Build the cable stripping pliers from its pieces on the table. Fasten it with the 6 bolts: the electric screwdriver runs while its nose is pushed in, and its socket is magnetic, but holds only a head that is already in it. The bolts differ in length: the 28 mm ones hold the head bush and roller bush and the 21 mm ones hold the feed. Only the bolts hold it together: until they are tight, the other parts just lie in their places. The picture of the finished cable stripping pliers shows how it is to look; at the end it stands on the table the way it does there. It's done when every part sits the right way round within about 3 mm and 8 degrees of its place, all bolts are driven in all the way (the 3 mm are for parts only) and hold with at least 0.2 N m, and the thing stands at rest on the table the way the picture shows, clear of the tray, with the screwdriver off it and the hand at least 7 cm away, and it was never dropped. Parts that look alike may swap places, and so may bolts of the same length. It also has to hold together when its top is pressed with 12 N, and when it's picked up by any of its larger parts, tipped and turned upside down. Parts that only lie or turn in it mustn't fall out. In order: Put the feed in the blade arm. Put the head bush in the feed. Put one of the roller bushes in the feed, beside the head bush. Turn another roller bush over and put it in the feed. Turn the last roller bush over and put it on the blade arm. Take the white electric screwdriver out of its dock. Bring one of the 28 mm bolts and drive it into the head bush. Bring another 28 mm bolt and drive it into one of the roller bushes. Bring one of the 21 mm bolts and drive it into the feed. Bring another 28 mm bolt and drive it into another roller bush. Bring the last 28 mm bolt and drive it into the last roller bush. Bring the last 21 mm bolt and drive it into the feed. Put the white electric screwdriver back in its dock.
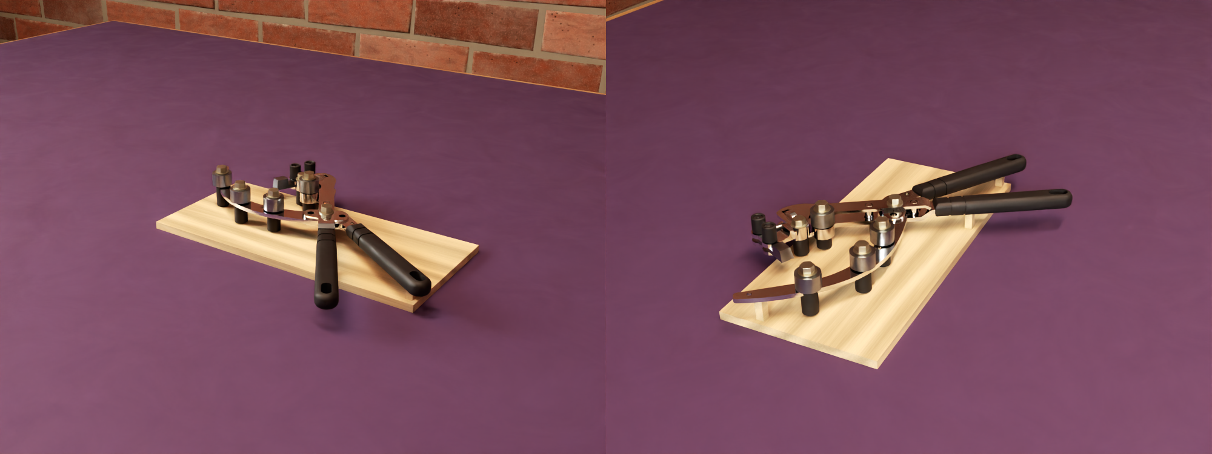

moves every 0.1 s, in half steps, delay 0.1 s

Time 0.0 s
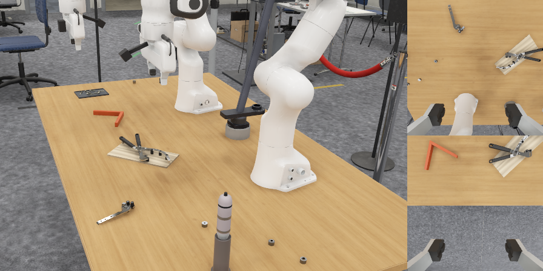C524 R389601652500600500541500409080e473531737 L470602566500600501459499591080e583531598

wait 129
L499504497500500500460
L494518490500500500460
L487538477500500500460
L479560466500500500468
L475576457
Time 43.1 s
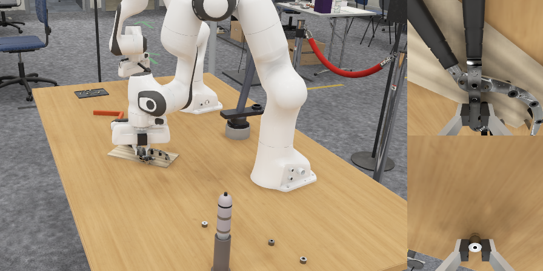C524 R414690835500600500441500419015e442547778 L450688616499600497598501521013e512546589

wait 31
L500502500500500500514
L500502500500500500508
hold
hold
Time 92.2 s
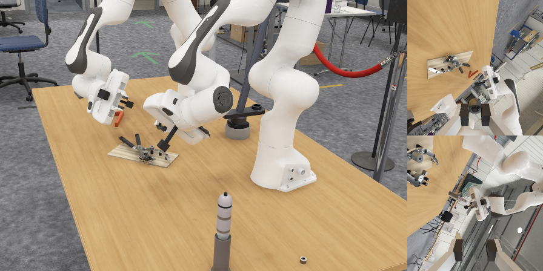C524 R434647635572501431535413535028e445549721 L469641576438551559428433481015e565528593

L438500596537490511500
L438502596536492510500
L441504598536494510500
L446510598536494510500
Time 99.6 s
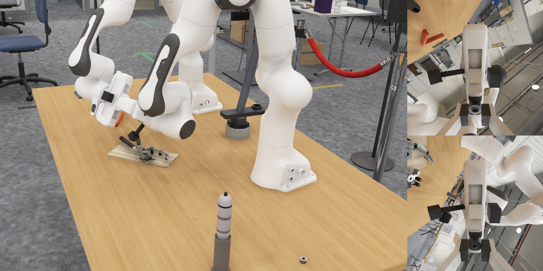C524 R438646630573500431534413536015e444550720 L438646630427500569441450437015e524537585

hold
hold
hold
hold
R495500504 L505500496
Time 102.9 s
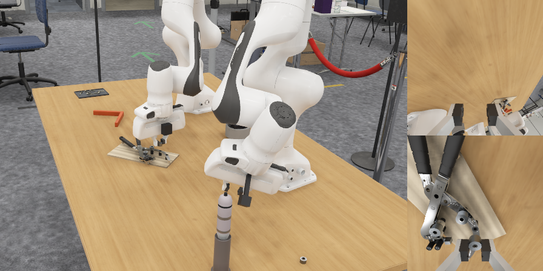C524 R466680623500600500578500563015e483547701 L526663512469590529405469494030e560529575

L590528423477506479500
L593530423477506479500
L594532425479506480500
L594534430479506480500
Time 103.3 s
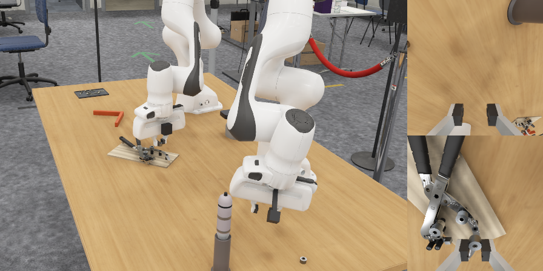C524 R466680623500600500578500563015e483547701 L545668496483597516402482503030e558531566

L594534434481506481500
L591532440482504483500
L574534451483504484500
L553536465489502487500
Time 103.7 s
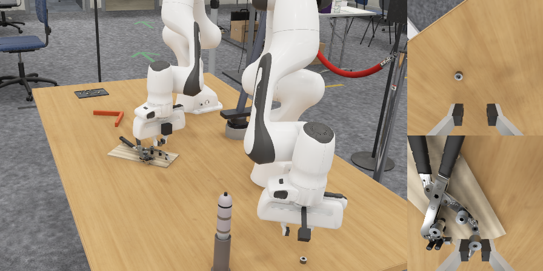C524 R466680623500600500578500563015e483547701 L563675482495600504400495508030e556535555

L526538480493502492500e498524456
L512536490
L501524498
R500500500 L500510500
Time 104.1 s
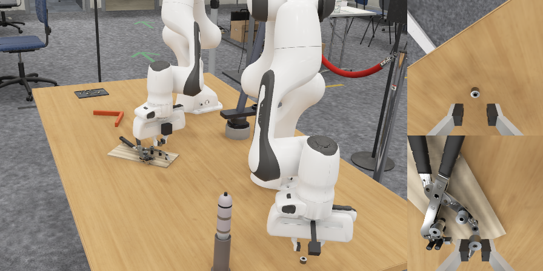C524 R466680623500600500578500563015e483547701 L568683479500600501400500510030e555540546

hold
hold
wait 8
R502506501
R503516499
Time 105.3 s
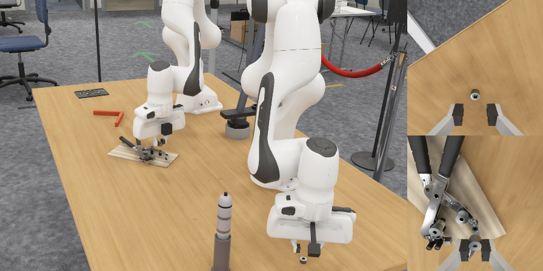C524 R466680622500600500578500563015e483547701 L568683479500600500400500510030e555541545

R503524499
R501520498
R500514500
R500508500
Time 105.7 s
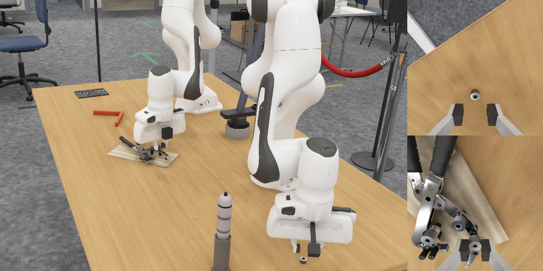C524 R466684622500600500578500563015e483549699 L568683479500600500400500510030e555541545

hold
hold
R500500500500500500514
R500500500500500500510
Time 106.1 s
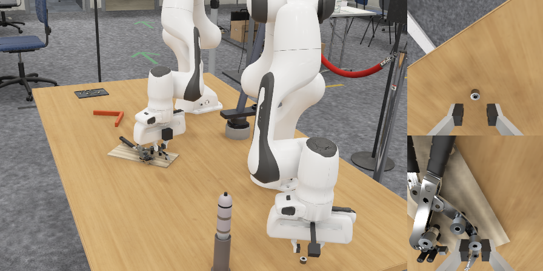C524 R466685622500600500578500563015e483549698 L568683479500600500400500510030e555541545

hold
hold
hold
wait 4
Re469500504
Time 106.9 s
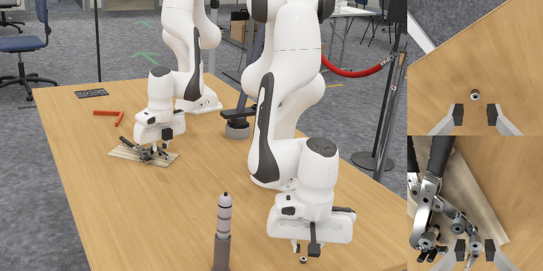C524 R466685622500600500578500563025e483549698 L568683479500600500400500510030e555541545

hold
hold
hold
L500500500
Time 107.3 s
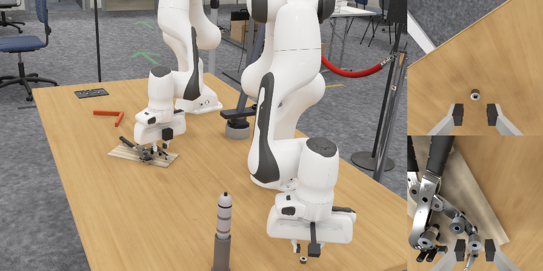C524 R467685622499600500578500563025e479549699 L568683479500600500400500510030e555541545

hold
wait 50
L501504503500500500503
L502516510
L502528517
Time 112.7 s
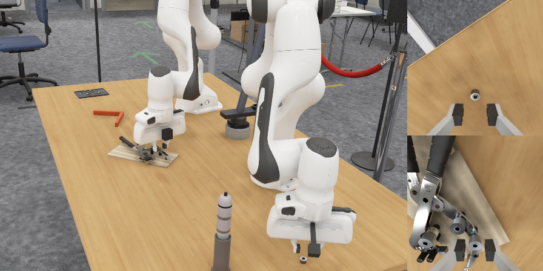C524 R466685622500600500578500563025e479549699 L568684479500600500400500510033e555541545

L500530516500500500495
L500528509
L500522504
L502518501
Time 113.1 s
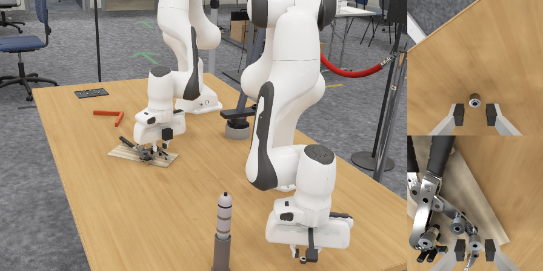C524 R467685622500600500578500563025e479549699 L569690482500600500400500510028e555544541

hold
L500504500500500500472
hold
hold
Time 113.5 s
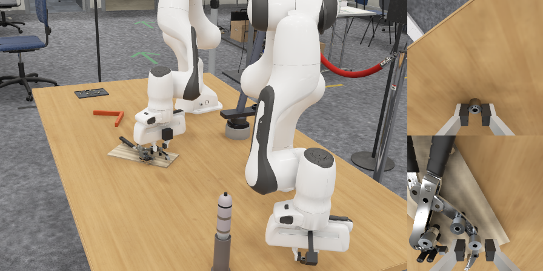C524 R466685622500600500578500563025e479549699 L569691482500600500400500510015e555545539

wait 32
L500498500
R500484500 L500484500
R499464502498500499503 L499464502
R495442502496506495500 L490448506501498503500
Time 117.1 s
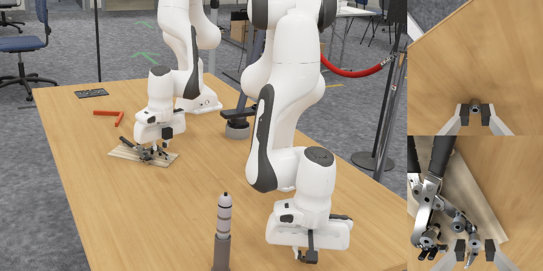C524 R467683622500600500578500563025e479549699 L569689482500600500400500510015e555545540

R487432507492514489500 L478442516504496505500
R473416508483526477500 L458442528509494509500
R463406514476538465500 L436444539512490511500
R454404519474546455500 L423448547515488515500
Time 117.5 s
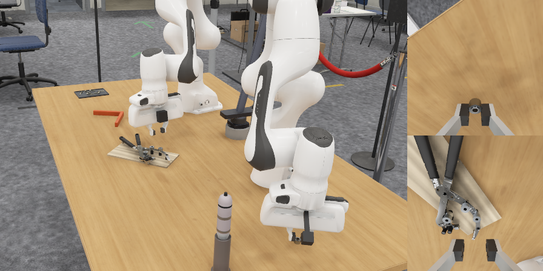C524 R463668624510599490585497552028e478541710 L562678486495600504400495506015e556537552

R452408522474550446500 L418450552517488516500
R449418523478550439500 L415450554518488517500
R446428521481550433500 L409452556521488516500
R446440521484546428500 L407454559521488516500
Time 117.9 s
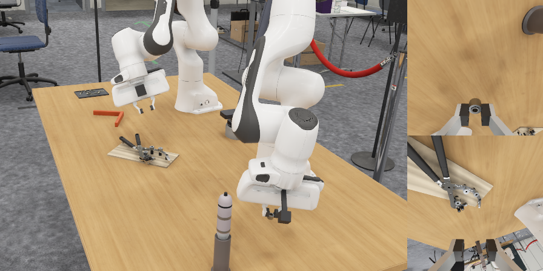C524 R453650629538585464592468522028e476533726 L545667498484598514401485495015e559531566

R443452522486542424500 L408458562522488518500
R442466524489538422500 L408458562522488518500
R441482525493532419500 L409460560523486517500
R441498525494526418500 L409460560524486515500
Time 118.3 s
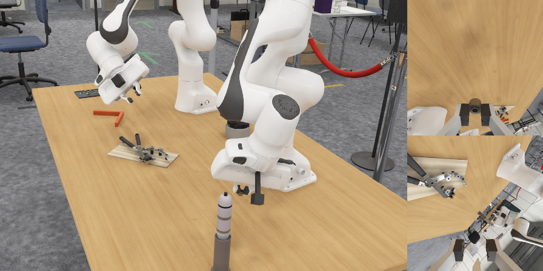C524 R442641634561554442567426502028e471533730 L526658511472592526405476483015e562528578

R441512525496520418500 L408462562524488515500
R449522523496514426500 L412464567525488518500
R458528519498508436500 L416468573526488516500
R479526505499504454500 L421472580526488516500
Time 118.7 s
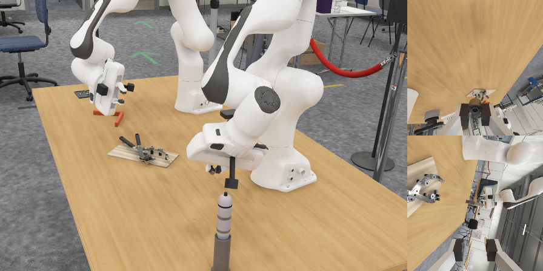C524 R431643639571515431519402499028e453541726 L508651525460583538410470469015e564528585

R500520491500502470500 L427476586526490516500
R518508478500500484500 L430478590526488516500
R522506475 L430480594526490514500
R519500481 L431480592527490512500
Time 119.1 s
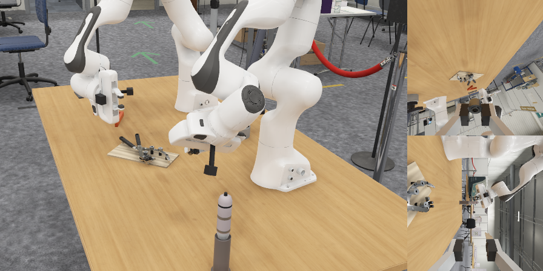C524 R432646636572501431500400499028e443549723 L493646543449571548416469456015e567528590

L432480593527490512500
L432484593529490513500
L432488593529492513500
R500502500 L434494594529492513500
